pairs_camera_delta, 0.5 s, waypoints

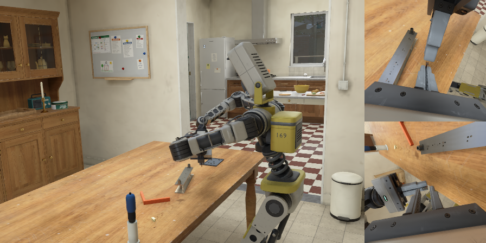R 105 183 1893, -3 85 -53, 9 53 84, 23. L 104 219 1864, 9 58 81, 100 -2 -9, 2. Base. Camera 1481, -4 -98 -19

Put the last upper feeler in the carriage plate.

R: position x=+1 y=+14 z=-10 rotation rx=+0.0 ry=-0.1 rz=+0.1 | L: position x=+0 y=+0 z=+0 rotation rx=+0.0 ry=+0.0 rz=+0.1 grip=-2 | base forward=+0 left=+0 turn_left=+0.0
